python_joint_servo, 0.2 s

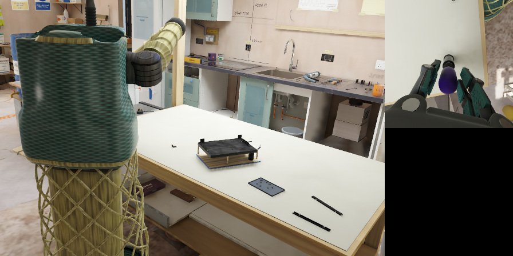R joints 108 11 49 94 110 53 49, 733 64 171, 0 0 -100, -36 93 0, 47. Torso joints 753. Base. Camera -1364 -474 800, 94 3 -34, 5 -100 4
arm.servo_j([1.892, 0.187, 0.853, 1.642, 1.914, 0.930, 0.861])
arm.gripper.move(0.047)
torso.move(0.753)
base.move(0.000, 0.000, 0.000)

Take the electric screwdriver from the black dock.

arm.servo_j([1.875, 0.181, 0.845, 1.633, 1.903, 0.918, 0.865])
arm.gripper.move(0.042)
